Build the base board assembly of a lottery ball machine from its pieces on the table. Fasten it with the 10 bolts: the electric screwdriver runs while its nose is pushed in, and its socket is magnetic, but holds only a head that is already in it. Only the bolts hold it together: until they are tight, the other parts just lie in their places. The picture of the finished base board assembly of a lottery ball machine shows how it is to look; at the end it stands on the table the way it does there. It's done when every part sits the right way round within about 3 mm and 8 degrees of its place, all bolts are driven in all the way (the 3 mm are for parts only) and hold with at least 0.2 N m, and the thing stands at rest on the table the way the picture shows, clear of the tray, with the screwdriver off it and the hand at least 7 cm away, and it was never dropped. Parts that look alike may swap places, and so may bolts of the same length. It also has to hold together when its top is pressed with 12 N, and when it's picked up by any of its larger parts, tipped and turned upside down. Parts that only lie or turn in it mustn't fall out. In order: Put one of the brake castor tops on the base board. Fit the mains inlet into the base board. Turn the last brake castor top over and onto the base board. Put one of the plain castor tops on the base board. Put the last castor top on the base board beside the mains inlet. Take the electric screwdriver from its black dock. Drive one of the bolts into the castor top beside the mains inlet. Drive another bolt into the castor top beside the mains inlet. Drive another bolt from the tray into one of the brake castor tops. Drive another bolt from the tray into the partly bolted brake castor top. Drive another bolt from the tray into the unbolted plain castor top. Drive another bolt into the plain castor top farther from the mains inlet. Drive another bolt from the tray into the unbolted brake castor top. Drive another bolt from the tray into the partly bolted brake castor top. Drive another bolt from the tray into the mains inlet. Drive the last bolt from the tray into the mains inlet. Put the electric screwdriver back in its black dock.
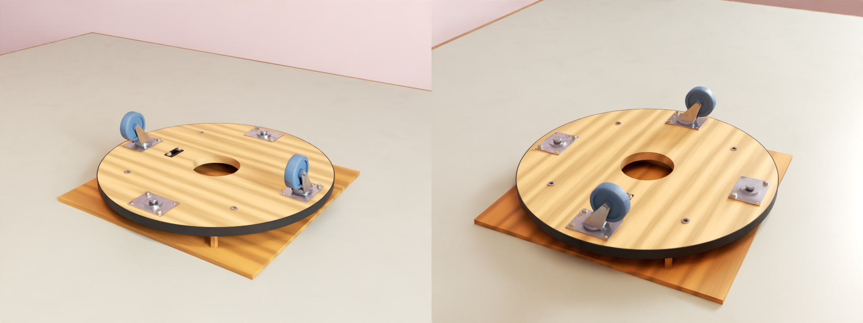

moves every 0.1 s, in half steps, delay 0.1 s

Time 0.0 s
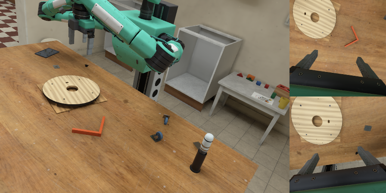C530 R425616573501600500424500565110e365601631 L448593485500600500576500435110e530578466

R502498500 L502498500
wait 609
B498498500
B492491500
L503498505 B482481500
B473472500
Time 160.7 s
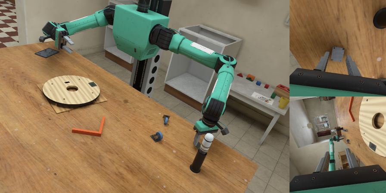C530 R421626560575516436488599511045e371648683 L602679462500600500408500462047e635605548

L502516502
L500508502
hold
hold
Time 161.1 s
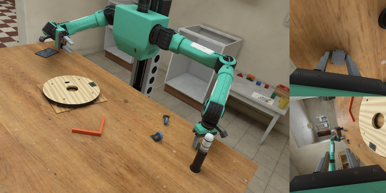C530 R421626560575516436488599511045e371648683 L602683462500600500408500462047e634605547

L499496504500500500460
L499496504500500500460
L500496502500500500460
L500496502500500500490
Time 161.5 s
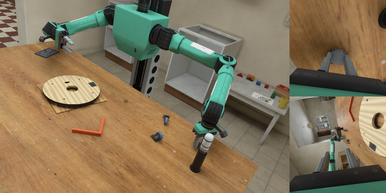C530 R421626560575516436488599511045e371648683 L602683462500600500408500462035e634605547

L500496502500500500490
L500498502498500500490
hold
L502496502500500500500
hold
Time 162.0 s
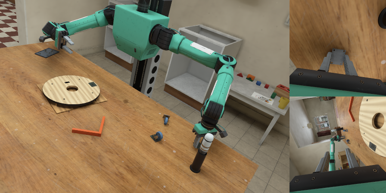C530 R421626560575516436488599511045e371648683 L602683462500600499408500462035e634605547

hold
hold
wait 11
R506500499500500500503 L499490504
R517502489 L497478503
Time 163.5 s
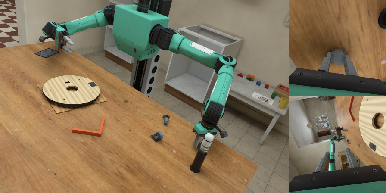C530 R421627559575516436488599511046e371648683 L602683462500600500408500462035e634605547

R532504476500500500486 L486464507
R547508463 L466454517503498505500
R557510455500500500490 L440452530508496510500
R559510453 L420456540514496513500
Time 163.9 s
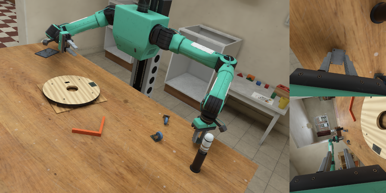C530 R430628553575517436488599512027e373649676 L597675465497600501408498461035e635605549

R550508459 L406462545515494516500
R534506473 L399466550518494520500
R521502486 L397466552520492523500
L395468551522492523500
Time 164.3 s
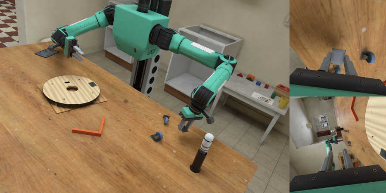C530 R440630544575517436488599512027e376651665 L574666476483597514411491455035e634604546

L395470551526492524500
L397474550528492524500
L397474550527492526500
L395472551527490526500
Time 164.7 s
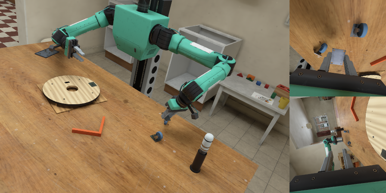C530 R440630544575517436488599512027e376651665 L554661485467590529415486449035e631604543

L395470553529490527500
L394472555531492527500
L395472553533492529500
L395472551533492528500e468492469
